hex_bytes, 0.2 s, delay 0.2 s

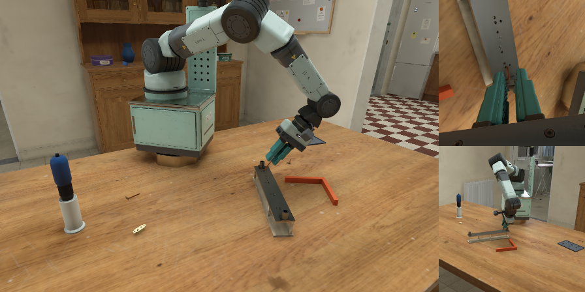R 174 374 770, -58 81 0, -81 -58 -6, 14. Camera 472, 1 40 92, 100 -2 0

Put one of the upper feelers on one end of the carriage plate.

7FF7EB81A800800800FFE
